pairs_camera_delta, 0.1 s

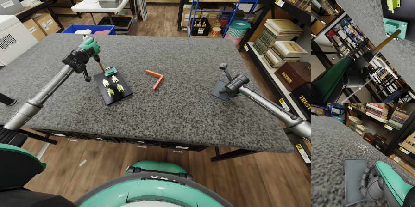R 396 -66 636, -9 29 95, 94 -30 18, 0, tips 18 40 105, 20 53 107, 6 44 65, -10 42 57, -22 41 52. L -372 -319 584, -64 -61 48, -77 47 -43, 0, tips 34 -64 103, 20 -40 66, 5 -39 66, -10 -35 61, -22 -33 58. Base. Camera 509, -1 -55 -83

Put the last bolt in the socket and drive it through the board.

R: position x=+0 y=-2 z=-3 rotation rx=+0.0 ry=-0.1 rz=+0.0 grip=+1 thumb thumb_x=+0 thumb_y=+2 thumb_z=-1 index index_x=-1 index_y=-2 index_z=-1 middle middle_x=+0 middle_y=+0 middle_z=+0 ring ring_x=+0 ring_y=+0 ring_z=+0 little little_x=+1 little_y=+0 little_z=+0 | L: position x=+0 y=+0 z=-1 rotation rx=-0.2 ry=+0.2 rz=-0.1 thumb thumb_x=+0 thumb_y=-1 thumb_z=-1 index index_x=+0 index_y=-8 index_z=-8 middle middle_x=+0 middle_y=-7 middle_z=-7 ring ring_x=-1 ring_y=-7 ring_z=-7 little little_x=+0 little_y=-7 little_z=-10 | base forward=+0 left=+0 turn_left=+0.0
